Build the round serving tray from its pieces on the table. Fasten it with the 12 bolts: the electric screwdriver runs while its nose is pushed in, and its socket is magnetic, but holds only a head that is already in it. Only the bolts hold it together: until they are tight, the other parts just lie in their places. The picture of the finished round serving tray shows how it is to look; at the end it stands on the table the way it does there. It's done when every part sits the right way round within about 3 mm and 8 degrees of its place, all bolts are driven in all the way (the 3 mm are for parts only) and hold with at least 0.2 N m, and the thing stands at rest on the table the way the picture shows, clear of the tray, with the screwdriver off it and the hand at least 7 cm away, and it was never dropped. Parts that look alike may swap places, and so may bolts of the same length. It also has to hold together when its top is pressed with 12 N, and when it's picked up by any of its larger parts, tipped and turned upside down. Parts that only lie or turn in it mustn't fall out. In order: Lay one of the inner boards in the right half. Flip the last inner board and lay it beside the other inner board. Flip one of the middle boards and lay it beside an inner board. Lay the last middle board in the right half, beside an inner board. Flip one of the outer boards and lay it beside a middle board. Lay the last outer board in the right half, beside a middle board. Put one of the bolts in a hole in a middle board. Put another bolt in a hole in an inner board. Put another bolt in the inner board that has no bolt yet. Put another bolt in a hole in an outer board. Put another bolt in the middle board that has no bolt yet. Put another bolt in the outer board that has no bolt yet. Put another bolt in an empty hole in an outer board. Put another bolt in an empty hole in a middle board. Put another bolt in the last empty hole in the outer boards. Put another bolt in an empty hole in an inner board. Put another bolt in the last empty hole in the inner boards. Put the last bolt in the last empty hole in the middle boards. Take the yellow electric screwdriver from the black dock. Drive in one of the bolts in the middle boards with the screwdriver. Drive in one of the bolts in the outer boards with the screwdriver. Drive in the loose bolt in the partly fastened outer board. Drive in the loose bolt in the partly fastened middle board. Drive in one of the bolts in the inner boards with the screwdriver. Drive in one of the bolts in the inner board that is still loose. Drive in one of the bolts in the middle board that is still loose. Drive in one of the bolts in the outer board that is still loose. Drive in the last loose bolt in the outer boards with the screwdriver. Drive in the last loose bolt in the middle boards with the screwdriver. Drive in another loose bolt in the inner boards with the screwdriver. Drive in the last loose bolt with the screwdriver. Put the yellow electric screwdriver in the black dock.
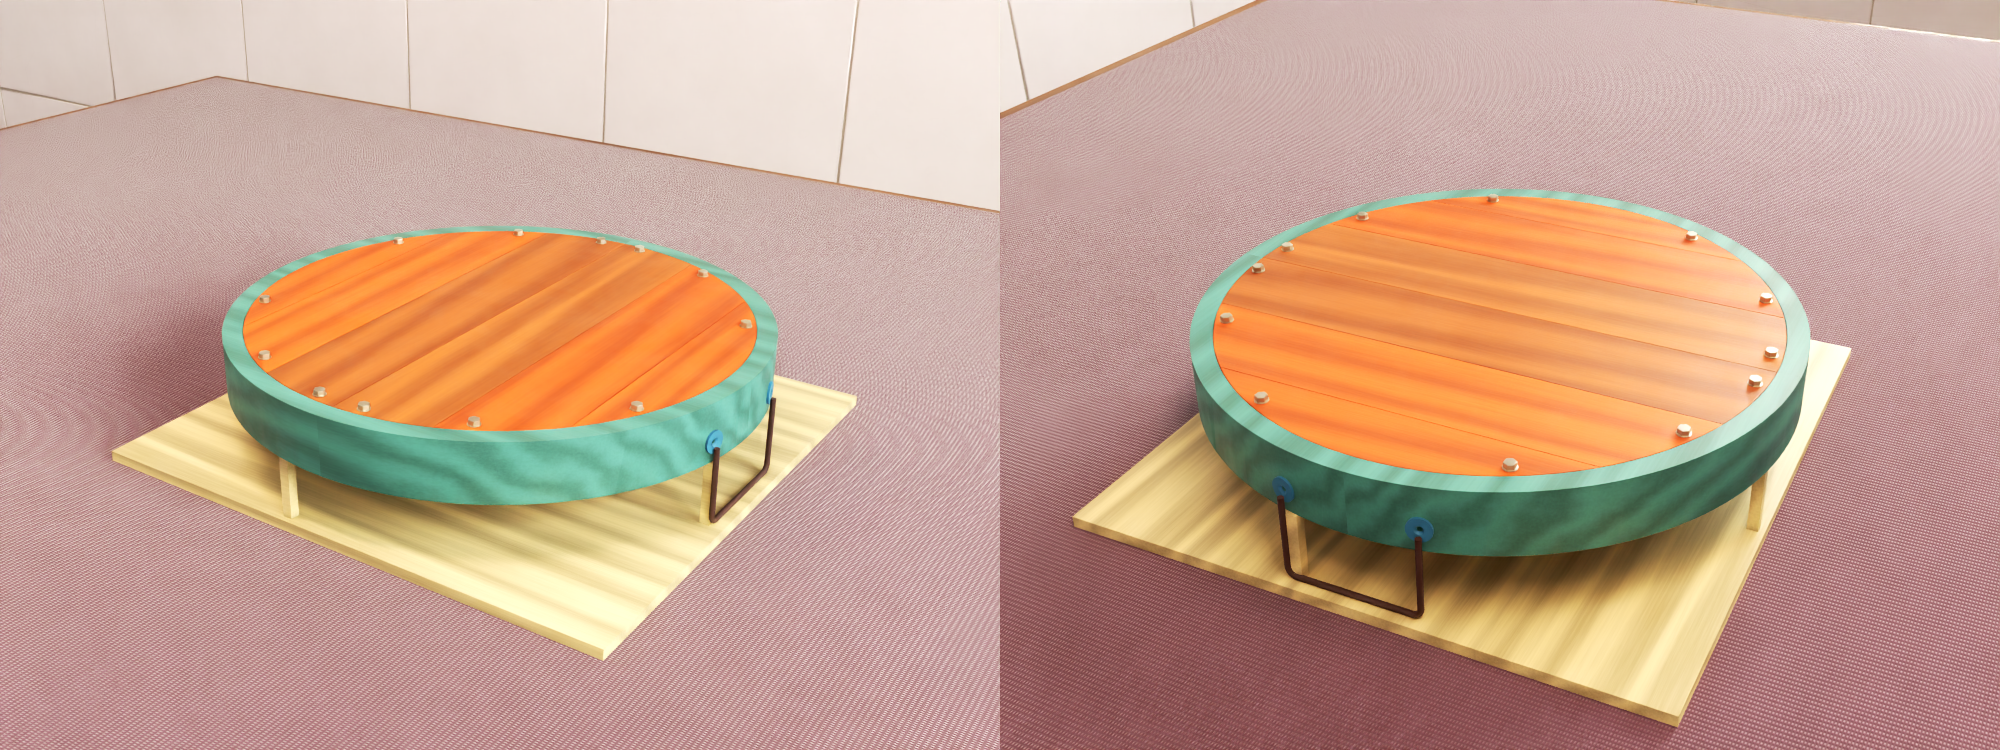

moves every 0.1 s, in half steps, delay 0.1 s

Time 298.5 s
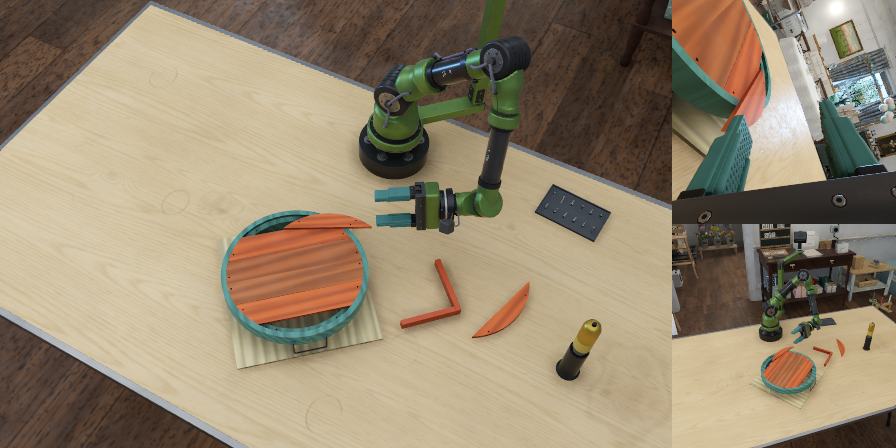C555 R522828485401510498490405528064e582755521

R482472500438512482500
R482488500438514480500
R482498500437516478500
R481502498437516478500
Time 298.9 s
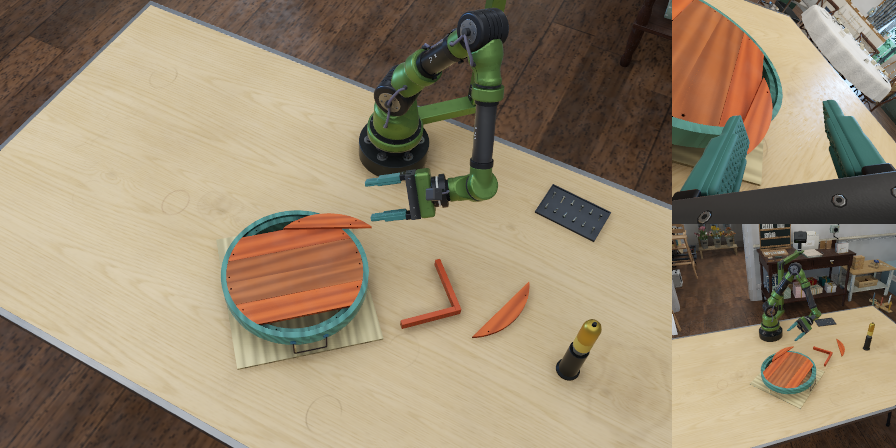C555 R518822485403525500481429568064e570744528

R479502489438518480500
R478504476440520481500
R474504457446520480500
R469502439450520481500
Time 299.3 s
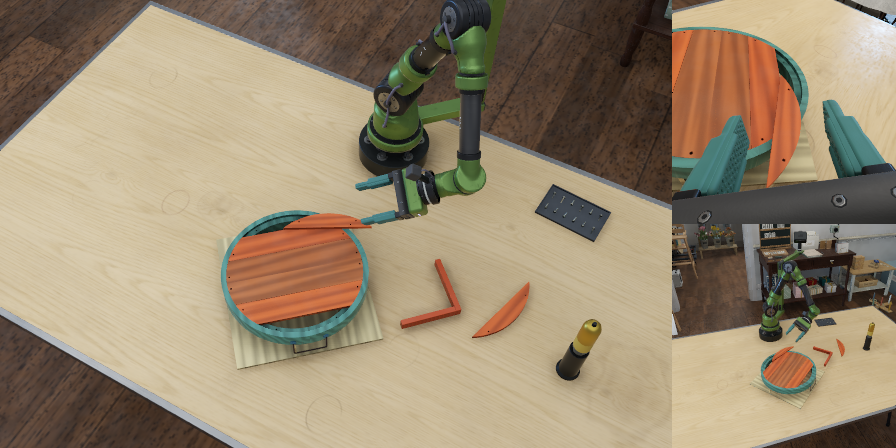C555 R513823481408539498485469594064e561740530

R469502448453526482500
R474504469450532481500
R479504490448534479500
R484506500448536479500
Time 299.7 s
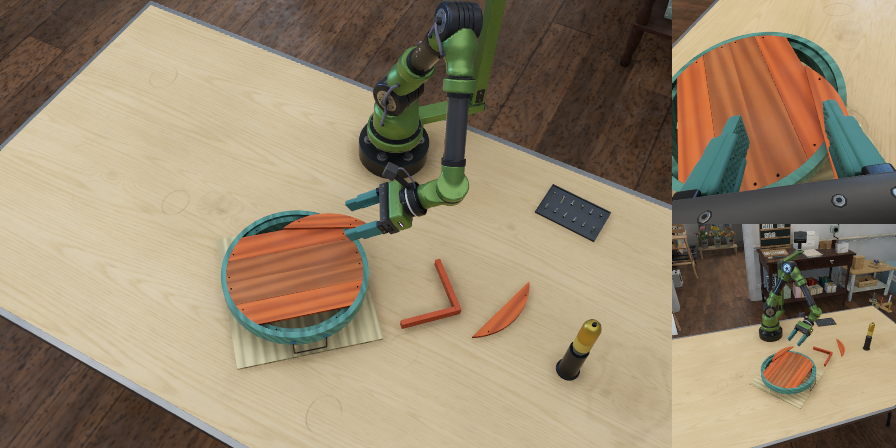C555 R507824472415552500504506600064e558739527

R485506506448536479500
R483504506447538477500
R483502506449540477500
R485502506452542478500
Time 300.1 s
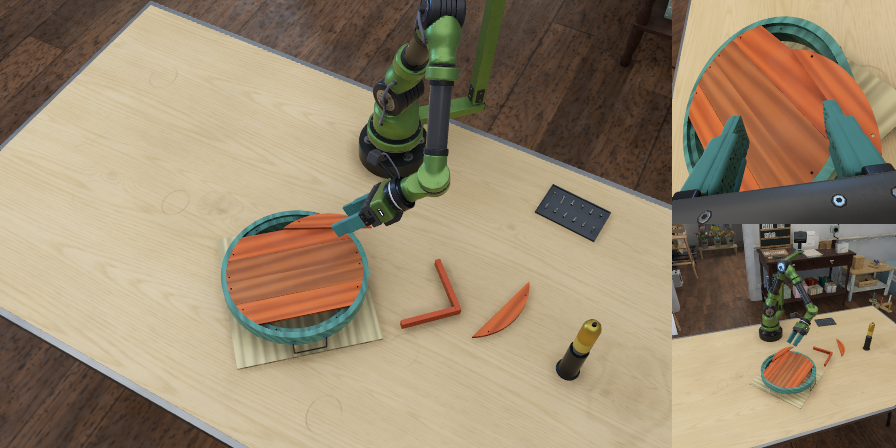C555 R503825473424566500534539586064e550736531

R483502506454544480500
R483500506456546479500
R483500508458548479500
R483502508460550479500
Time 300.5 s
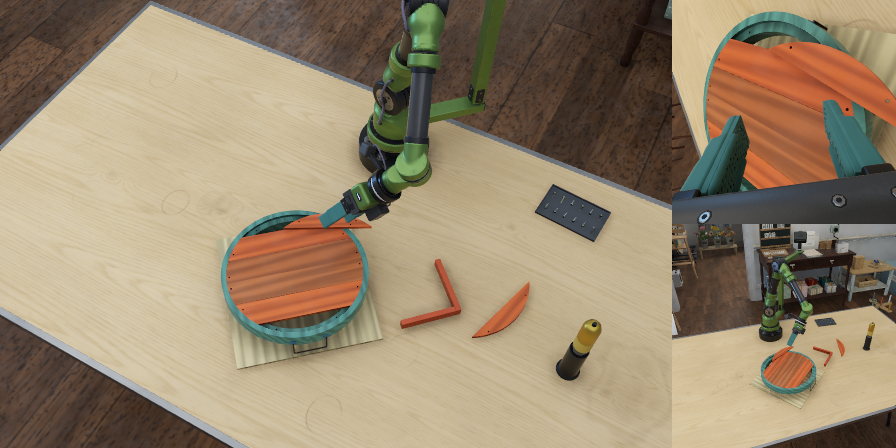C555 R500825475435576499565555553064e543734536

R486502509462552478500
R488500509464552480500
R494500520466552479500
R501502531468552479500
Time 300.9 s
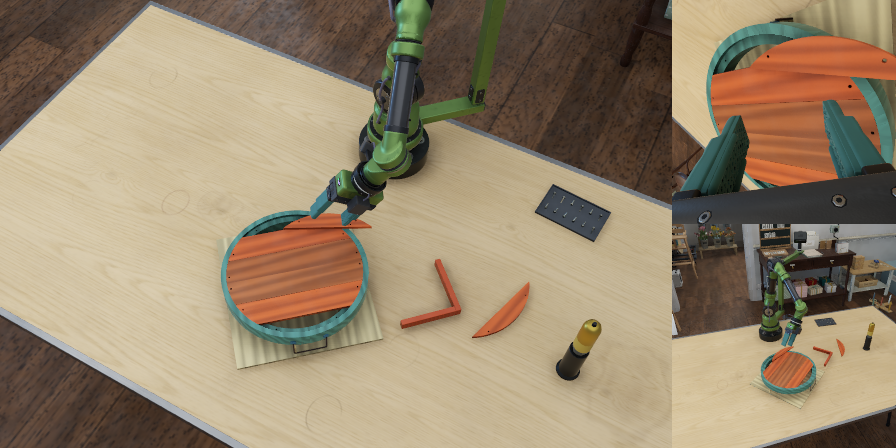C555 R497825477448586499585552508064e538733540

R503502540473552480500
R503500540479552482500
R499500529481554482500
R493500514481558480500
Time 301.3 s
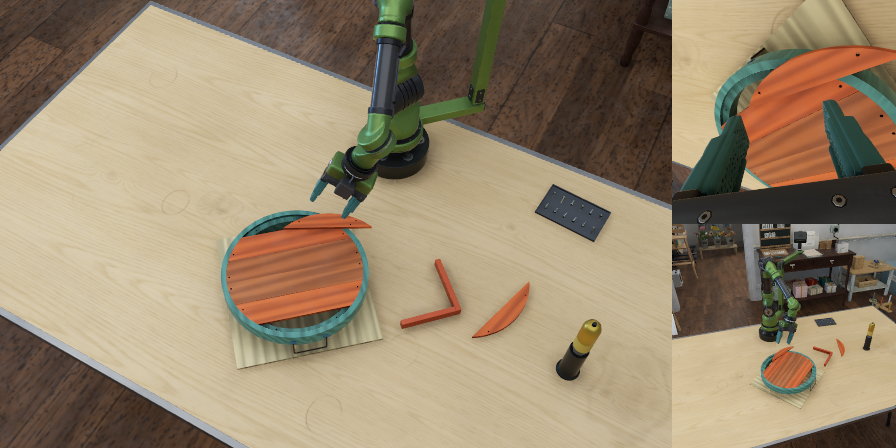C555 R498825485461592500586536465064e530732550

R486500503481560480500
R486500501483562479500
R486500501485562479500
R485498499487564480500
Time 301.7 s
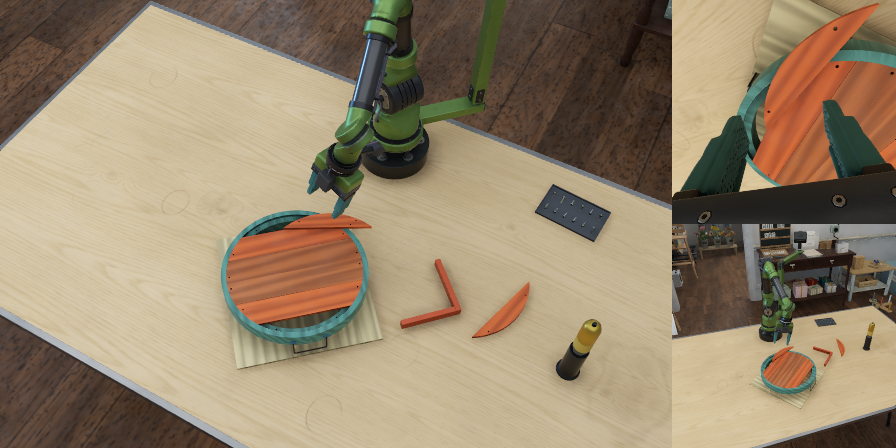C555 R495826486478598501562515423064e530732549

R485498499489564480500
R488500501491564479500
R488504501494560481500
R487508499494554483500
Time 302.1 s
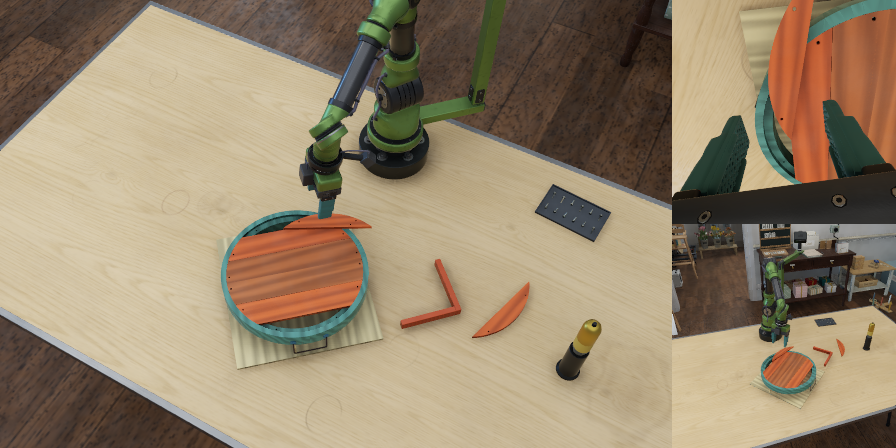C555 R492825486492600502526504403064e532732545

R491514498495536489500e516506463
R496520499497518495500
R498518500500506498500
hold
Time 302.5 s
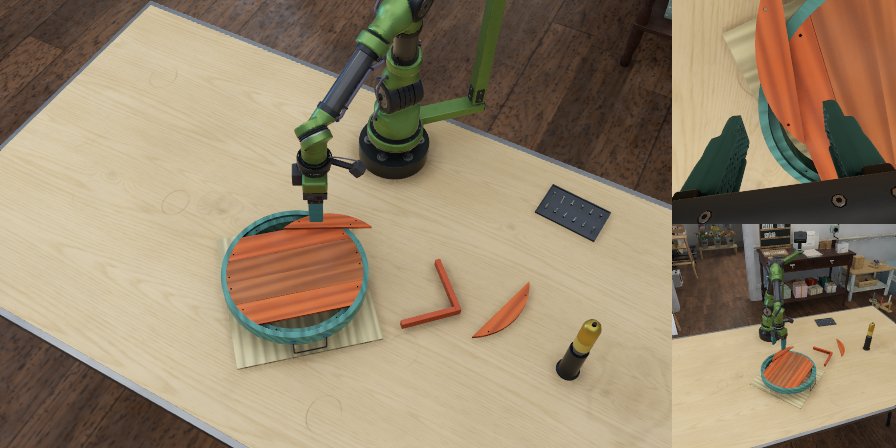C555 R491829485500600500503500400064e535733537

hold
hold
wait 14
R504504501500500500489
R511514502
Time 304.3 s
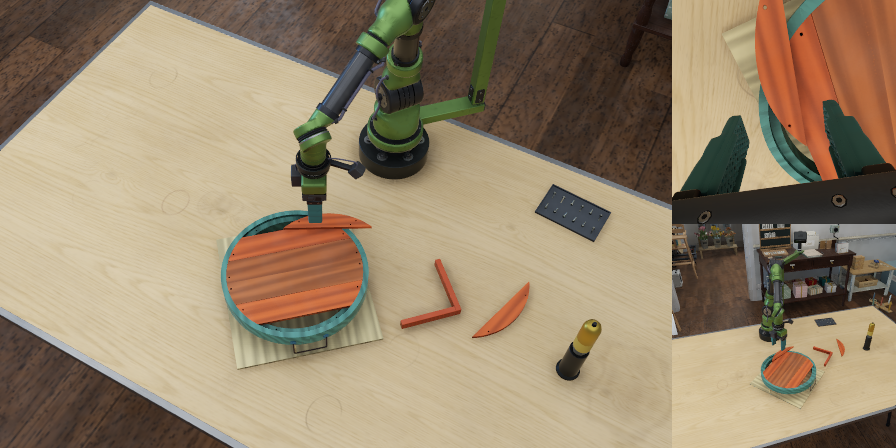C555 R491829486500600500503500400064e536733536

R519530502
R525548500
R525552502
R517544504
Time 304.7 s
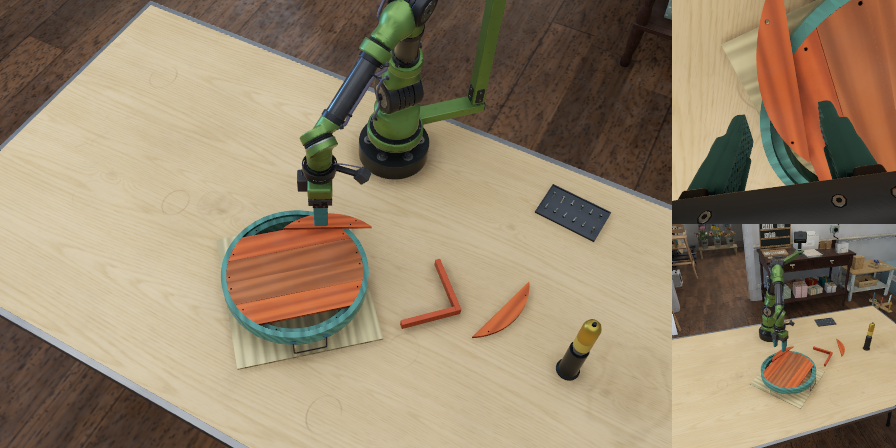C555 R495837486500600500503500400053e538734532

R509532502
R502524501
R502516501
hold
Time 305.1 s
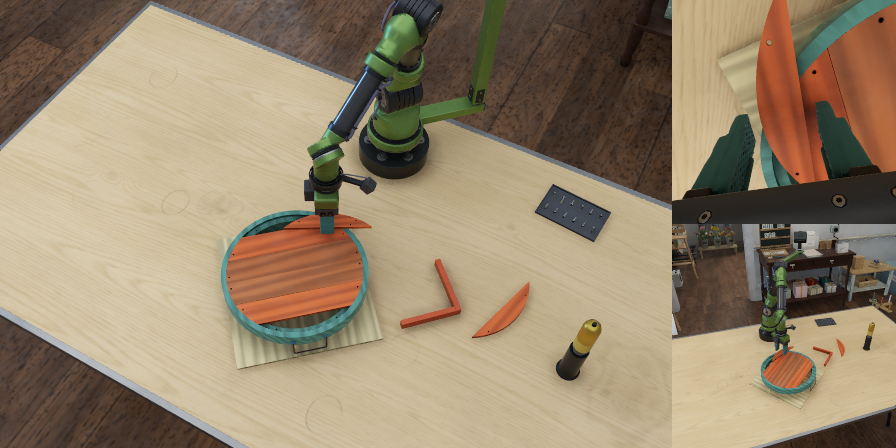C555 R497844486500600500503500400053e539736528

hold
R498500500500500500470
hold
hold
